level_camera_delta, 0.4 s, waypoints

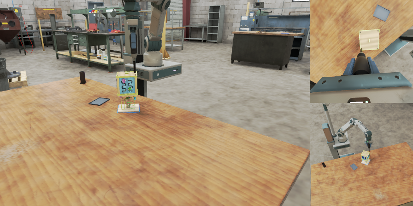R -104 122 1129, 1 100 0, -11 0 99, 37. Base. Camera 1231, 0 35 94, 100 0 0

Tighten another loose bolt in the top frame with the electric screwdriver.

R503505502501500501490 B500500500
